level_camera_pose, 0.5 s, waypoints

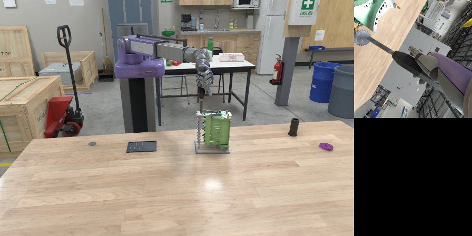R 75 323 1016, -65 30 -69, 75 11 -66, 0, tips 65 97 79, 21 42 87, 5 33 80, -11 29 74, -28 36 70. Base. Camera 659, -1 42 91, 100 1 0
R519581504435530431575511434000t500500500i500500500m500500500r500500500l500500500 B500500500

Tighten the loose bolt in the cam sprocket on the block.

R519582504434530431575511434000t500499501i500499496m501500495r500500495l500500498
